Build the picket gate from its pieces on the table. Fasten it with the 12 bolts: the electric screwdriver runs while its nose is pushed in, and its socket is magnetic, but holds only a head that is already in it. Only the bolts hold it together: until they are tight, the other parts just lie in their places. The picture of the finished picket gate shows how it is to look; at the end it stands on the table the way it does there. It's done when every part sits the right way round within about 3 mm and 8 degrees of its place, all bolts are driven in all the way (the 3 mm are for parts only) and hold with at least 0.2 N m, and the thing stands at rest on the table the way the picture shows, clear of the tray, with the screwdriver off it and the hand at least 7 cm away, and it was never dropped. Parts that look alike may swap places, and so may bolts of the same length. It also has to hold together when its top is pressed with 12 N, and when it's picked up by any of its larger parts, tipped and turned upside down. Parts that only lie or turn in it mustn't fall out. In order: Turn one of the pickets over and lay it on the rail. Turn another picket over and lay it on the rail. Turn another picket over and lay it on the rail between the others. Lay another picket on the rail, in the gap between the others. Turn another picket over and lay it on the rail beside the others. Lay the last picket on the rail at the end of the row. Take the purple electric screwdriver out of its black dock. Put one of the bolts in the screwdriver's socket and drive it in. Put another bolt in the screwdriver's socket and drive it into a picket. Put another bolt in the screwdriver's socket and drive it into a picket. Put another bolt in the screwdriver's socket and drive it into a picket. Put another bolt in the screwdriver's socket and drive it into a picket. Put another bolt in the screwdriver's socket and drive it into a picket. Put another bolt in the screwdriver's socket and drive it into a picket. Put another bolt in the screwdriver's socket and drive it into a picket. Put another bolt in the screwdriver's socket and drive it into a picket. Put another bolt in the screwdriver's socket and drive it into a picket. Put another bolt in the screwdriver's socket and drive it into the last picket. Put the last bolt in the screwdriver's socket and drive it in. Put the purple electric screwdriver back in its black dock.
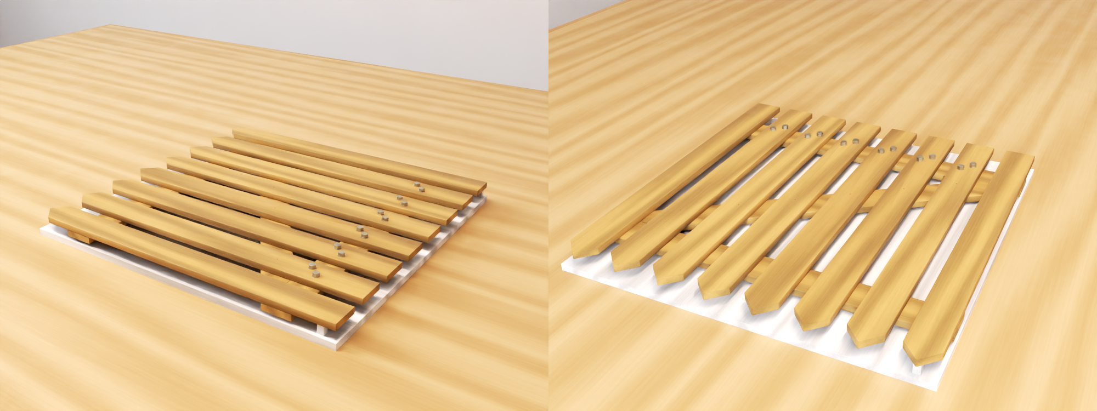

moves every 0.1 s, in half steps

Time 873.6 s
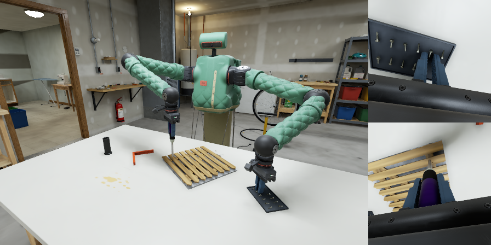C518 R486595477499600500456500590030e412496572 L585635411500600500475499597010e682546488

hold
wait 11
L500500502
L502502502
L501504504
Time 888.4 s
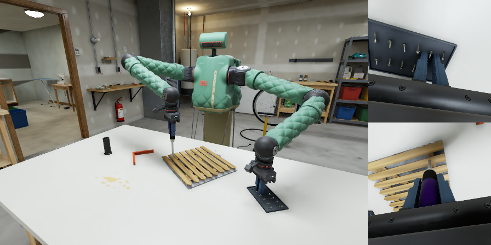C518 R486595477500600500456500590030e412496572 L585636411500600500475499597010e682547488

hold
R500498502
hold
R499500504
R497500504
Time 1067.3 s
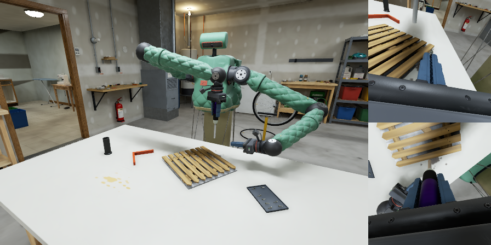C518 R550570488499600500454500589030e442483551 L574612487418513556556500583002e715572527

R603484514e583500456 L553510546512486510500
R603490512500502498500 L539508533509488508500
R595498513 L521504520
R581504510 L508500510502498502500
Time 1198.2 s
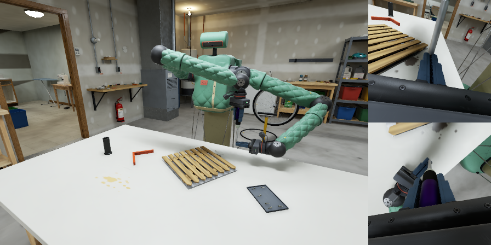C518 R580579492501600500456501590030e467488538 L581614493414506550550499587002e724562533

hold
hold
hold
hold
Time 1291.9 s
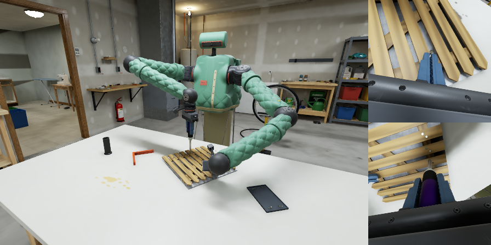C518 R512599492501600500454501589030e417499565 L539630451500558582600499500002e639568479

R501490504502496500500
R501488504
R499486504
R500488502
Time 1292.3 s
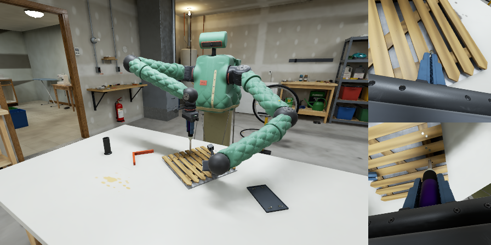C518 R512597492500600501452500588030e417499565 L539630451500558582600499500002e639568479

hold
hold
hold
hold
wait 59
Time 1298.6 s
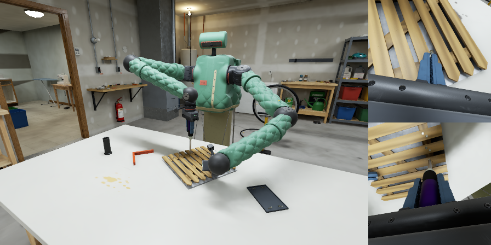C518 R512597492501600501452500588030e417499565 L539630451500558582600499500002e639568479

hold
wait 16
R500492502 L501498504
R502488502 L501492504
R510478504 L501482504500498500500
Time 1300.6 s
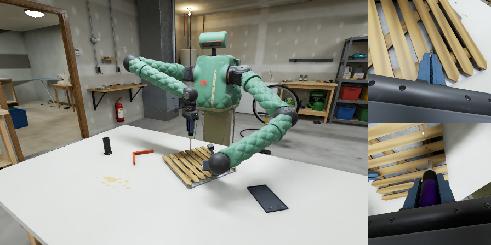C518 R512596492501600501452500588030e418498565 L539629451500558581600499501002e639568479

R524466504 L501470506
R542452503 L510462514502492502500
R560444502 L518454523506484503500
R577440503 L532454536509474508500
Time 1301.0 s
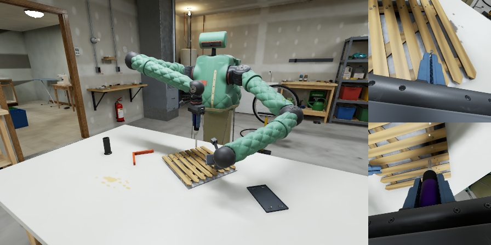C518 R522586492500600501452500588030e422494562 L541621454492556582600500509002e647566480

R585444501500502500500e558480459 L544456550512466510500
R592446498 L554460560516458513500e623500542
R594452498 L561464568520452514500
R593458500498502498500 L563470568522452514500
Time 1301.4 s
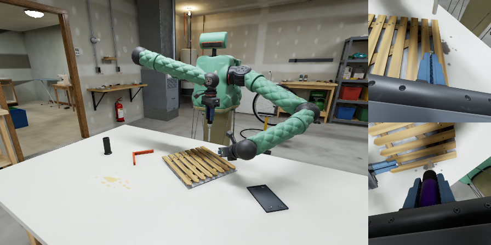C518 R542576491500600501453499588030e435488554 L553614467463545581592506539002e674565489

R593462502 L563476568522454514500
R595468500500502500500e579492455 L564482566524454514500
R600472499500502500500 L564488564524454516500
R600480499 L566496562526456517500
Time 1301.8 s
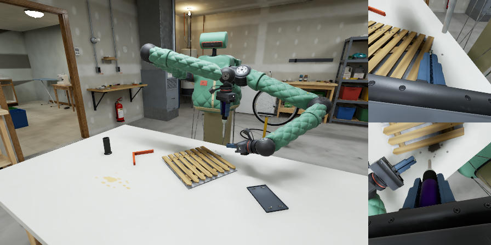C518 R563571490501600501455500589030e450485546 L567611481434527570574507567002e701559506

R591490502 L566502562526458517500
R573500503500502500500 L561506555524462514500
R553506501 L551506547520470514500
R530508501e538514482 L535504534516478511500
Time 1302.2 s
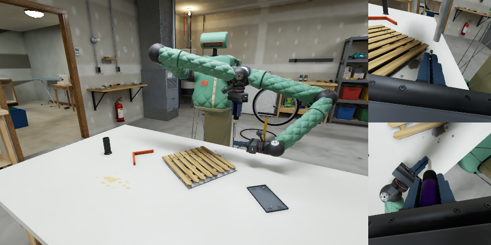C518 R578572490500600501456499590030e463485540 L579613491416509554554501584002e718550520

R514508502 L521504522511486506500e514486513
R502506502 L512502512
hold
L501498504500500500500
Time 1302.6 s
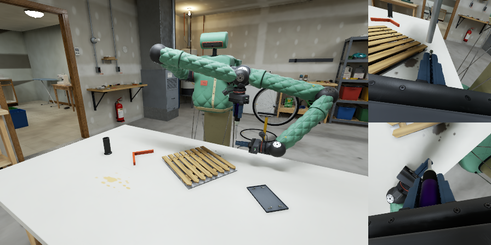C518 R578573490501600501455500590030e465486539 L581613493414505550550499586002e721547523

R501494504
hold
hold
hold
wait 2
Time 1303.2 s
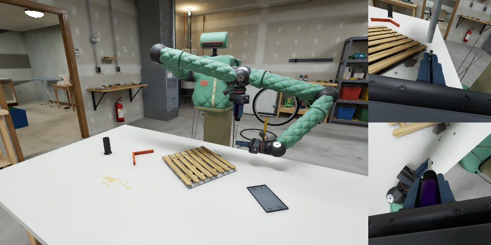C518 R579573490500600501455500590030e465486539 L581613493414505550550499586002e721547523

hold
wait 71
R501498504
R505502507
R507506509
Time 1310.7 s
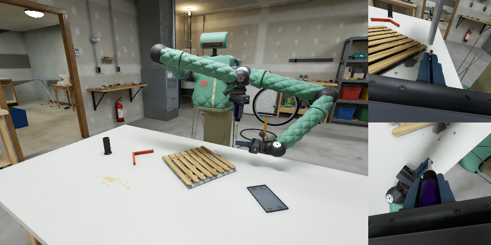C518 R579574491500600501455500590030e466486539 L581613493414505550550499586002e721547523

R508508510
R507508509
R501506506 L500496502
R499504504
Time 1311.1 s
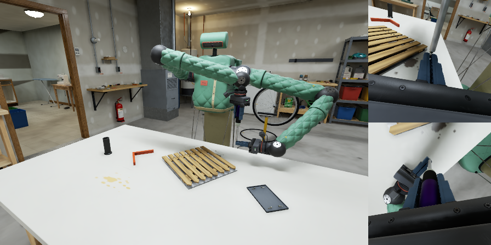C518 R580576492500600501455500589030e467487538 L581613493414505550550499586002e721547523

R498504502
R500506502
R500508502
R499508504
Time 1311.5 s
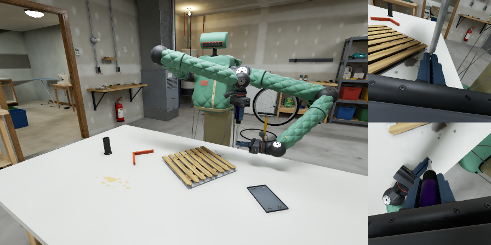C518 R580578492500600501455499590030e467488538 L581614493414506550550499586003e721547523

R497508504
R497506504
hold
R497504504500500500500
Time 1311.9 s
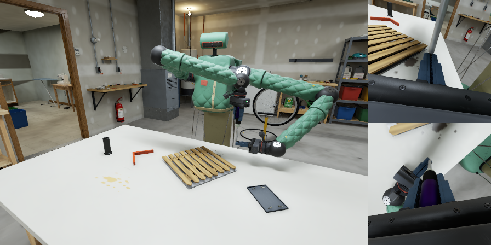C518 R580578492500600501455500589030e467488538 L581614493414506550550499586002e721547523

hold
hold
hold
hold
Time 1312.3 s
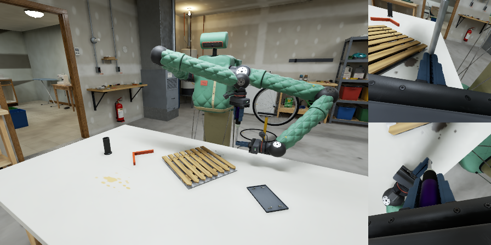C518 R580579492501600501455500589030e467489538 L581614493414506550550499586003e721547523

hold
hold
hold
hold
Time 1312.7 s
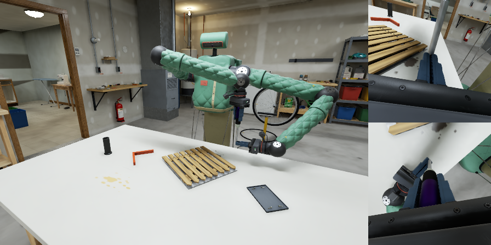C518 R580579492501600501455500589029e466489538 L581614493414506550550499586002e721547523

hold
hold
hold
hold
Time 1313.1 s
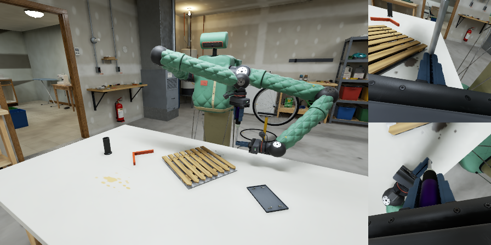C518 R580578492501600500455500589029e467489538 L581614493414506550550499586003e721547523

hold
hold
hold
hold
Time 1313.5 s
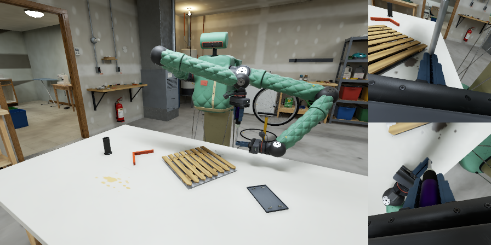C518 R580579492501600500455500589029e466489538 L581614493414506550550499586002e721547523

hold
hold
hold
R499502504
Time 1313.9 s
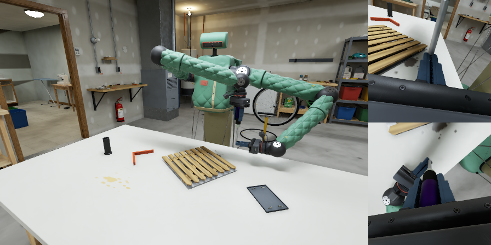C518 R580578492501600500455500589029e467489538 L581614493414506550550499586003e721547523

hold
hold
hold
hold
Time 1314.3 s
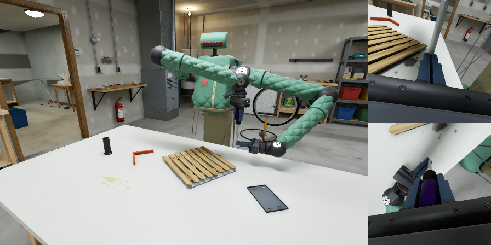C518 R580578492501600500455500589030e467489538 L581614493414506551551499586003e721547523

hold
hold
hold
hold
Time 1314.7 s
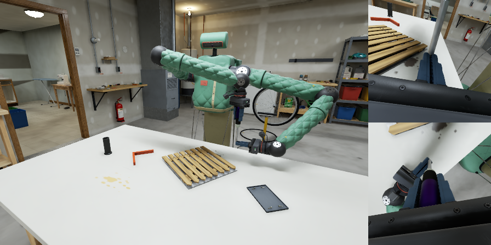C518 R580578492501600500455500589030e467489538 L581614493414506550550499586003e721547523

hold
hold
hold
hold
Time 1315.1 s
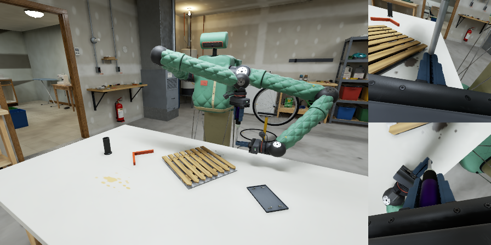C518 R580579492501600500455500589030e467489538 L581614493414506550550499586003e721547523

hold
hold
hold
hold
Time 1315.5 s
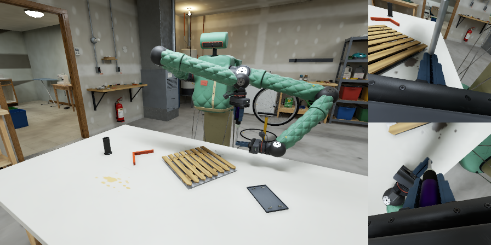C518 R580578492501600500455500589030e466489538 L581614493414506550550499586002e721547523

hold
hold
hold
hold
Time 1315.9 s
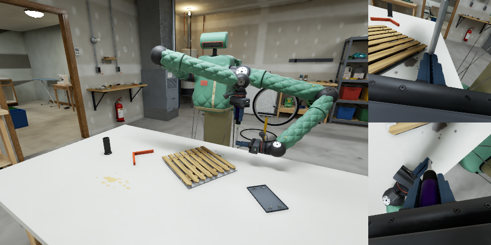C518 R580578492501600500455500589030e467489538 L581614493414506550550499586002e721547523

hold
hold
hold
hold
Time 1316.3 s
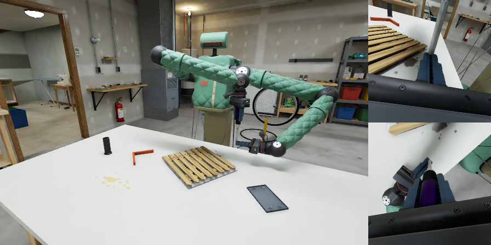C518 R580578492500600500455500589030e467488538 L581614493414506551551499586003e721547523

hold
hold
hold
hold
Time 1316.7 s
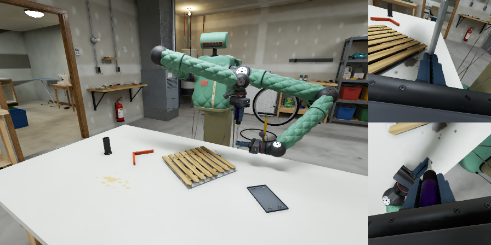C518 R580578492501600500455500589029e467489538 L581614493414506550550499586003e721547523

hold
hold
hold
hold
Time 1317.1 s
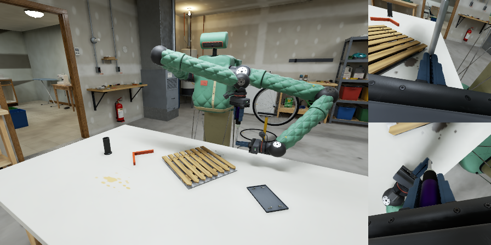C518 R580578492500600500455500589030e467488538 L581614493414506551551499586003e721547523

hold
hold
hold
hold
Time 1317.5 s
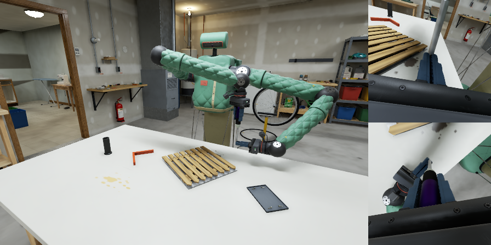C518 R580578492501600500455500589030e467489538 L581614493414506550550499586003e721547523

hold
hold
hold
hold
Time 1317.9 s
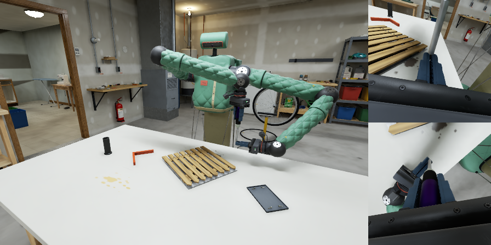C518 R580578492501600501455500589030e466489538 L581614493414506550550499586003e721547523

hold
hold
hold
hold
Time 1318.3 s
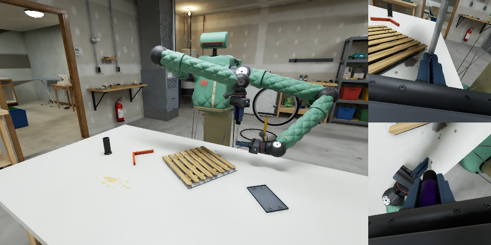C518 R580578492501600500455500589030e467489538 L581614493414506551551499586003e721547523

hold
hold
hold
L500494502500500502514
